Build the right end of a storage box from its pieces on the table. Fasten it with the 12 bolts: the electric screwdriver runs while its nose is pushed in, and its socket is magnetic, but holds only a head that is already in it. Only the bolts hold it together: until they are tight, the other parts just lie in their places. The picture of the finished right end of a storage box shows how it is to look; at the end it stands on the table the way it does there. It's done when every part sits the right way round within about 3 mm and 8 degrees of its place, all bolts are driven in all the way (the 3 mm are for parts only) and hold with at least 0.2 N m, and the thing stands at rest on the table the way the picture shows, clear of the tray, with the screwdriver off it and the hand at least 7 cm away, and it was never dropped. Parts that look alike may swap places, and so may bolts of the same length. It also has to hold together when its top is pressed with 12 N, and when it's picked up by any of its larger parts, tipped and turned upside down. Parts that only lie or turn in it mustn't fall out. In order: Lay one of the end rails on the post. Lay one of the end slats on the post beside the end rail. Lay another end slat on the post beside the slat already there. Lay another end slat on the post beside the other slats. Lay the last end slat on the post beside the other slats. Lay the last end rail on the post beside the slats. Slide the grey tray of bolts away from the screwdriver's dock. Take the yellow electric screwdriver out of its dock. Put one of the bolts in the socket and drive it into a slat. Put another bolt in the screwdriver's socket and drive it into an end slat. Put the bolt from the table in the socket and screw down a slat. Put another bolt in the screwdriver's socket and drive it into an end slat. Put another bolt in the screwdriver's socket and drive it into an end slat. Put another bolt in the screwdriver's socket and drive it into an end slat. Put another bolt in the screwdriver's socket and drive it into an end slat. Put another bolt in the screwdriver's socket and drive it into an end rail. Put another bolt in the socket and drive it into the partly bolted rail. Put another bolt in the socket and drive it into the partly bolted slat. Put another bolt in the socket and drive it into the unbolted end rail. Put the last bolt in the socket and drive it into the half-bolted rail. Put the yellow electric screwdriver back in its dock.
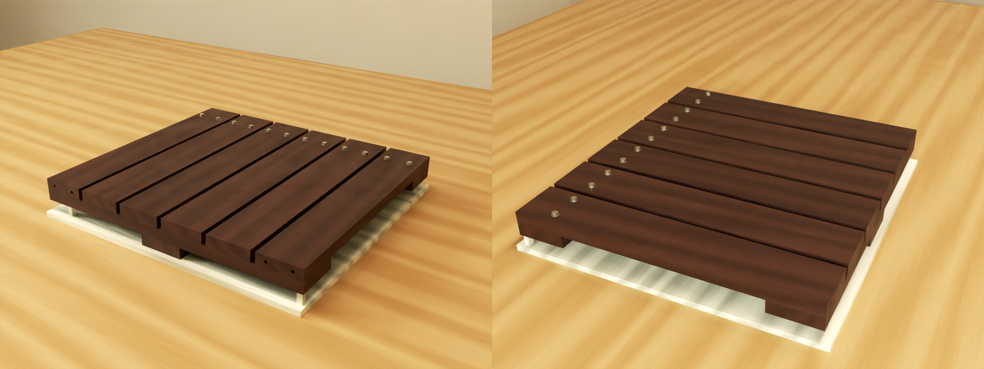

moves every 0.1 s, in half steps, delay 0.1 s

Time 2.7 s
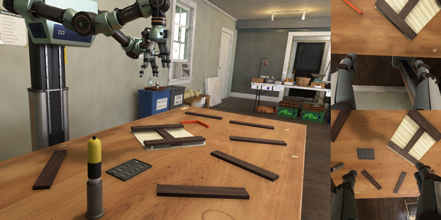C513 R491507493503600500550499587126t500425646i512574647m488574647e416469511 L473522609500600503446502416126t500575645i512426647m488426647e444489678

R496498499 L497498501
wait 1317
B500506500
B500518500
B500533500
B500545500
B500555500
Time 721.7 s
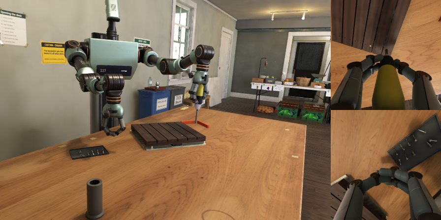C513 R446586495498600504400498491000t500500626i512497628m488502630e400537561 L547546539493600498581507558023t500525645i512487646m488483646e506511607

R448502480498412499500
R452500482500414500500t500493503
R457500486500414500500i500504501
R455500485500410500500
R457500486500410500500
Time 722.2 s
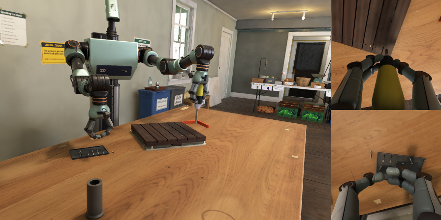C513 R434587490497600502431499428004t500489629i512509630m488511631e394539559 L547546539493600498581507558023t500525645i512487646m488483646e506511607

R463498487499414497500
R466500489499414497500
R466500489498408499500
R468502491498408499500
R473502494500408500500
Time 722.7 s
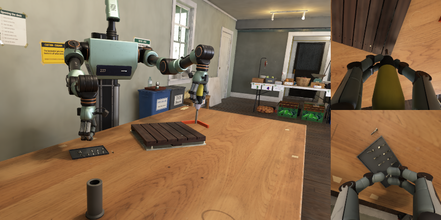C513 R424588487498600499505499400005t500488629i512510630m488511631e388540556 L547546539493600498581507558023t500525645i512487646m488483646e506511607

R476502496500410500500
R481500497498412499500
R484500499498412499500
R486500500500408500500
R486500503500410500500
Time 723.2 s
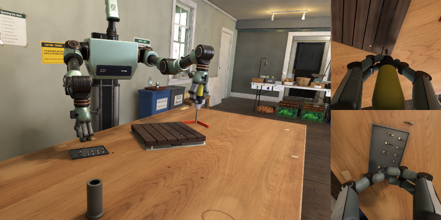C513 R417589484500600497577498436005t500488629i512510630m488511631e385541556 L547546539493600498581507558023t500525645i512487646m488483646e506511607

R489500505498414499500
R492500504498414499500
R494500506497408501500
R496500507499412502500
R496500507500420500500
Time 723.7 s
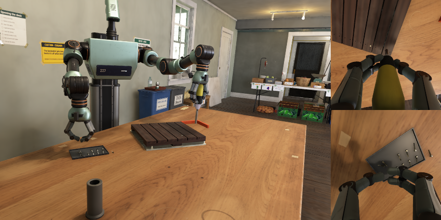C513 R415589484502600497598498521005t500488629i512510630m488511631e383543556 L547546539493600498581507558023t500525645i512487646m488483646e506511607

R498498503500436500500
R498498503500456500500
R499498504500478500500
hold
hold
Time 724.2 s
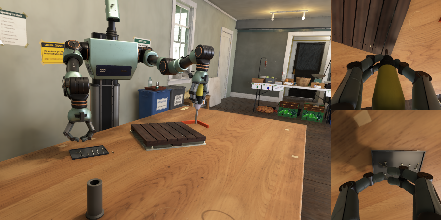C513 R415590484503600499581498559005t500488629i512510630m488511631e383543557 L547546539493600498581507558023t500525645i512487646m488483646e506511607

R499496502498500499500
hold
R498498503500500500500
hold
hold
hold
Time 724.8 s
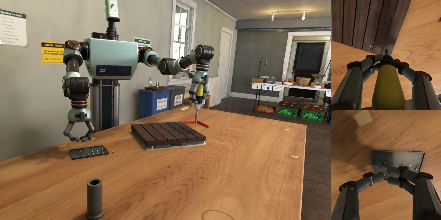C513 R415590484503600499581498559005t500488629i512510630m488511631e383544557 L547546539493600498581507558023t500525645i512487646m488483646e506511607

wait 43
R498508503
R496522507
R493536510
R493544510
R494540508
